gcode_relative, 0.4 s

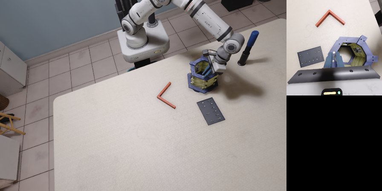R 554 284 148, -9 -40 -91, -99 16 3, 12. Base. Camera 1062 -42 937, -53 -2 -85, 23 96 -17

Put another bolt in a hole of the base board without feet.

G91 G1 X3.0 Y-1.5 Z11.5 A1.0 B0.0 C0.0 S12.1
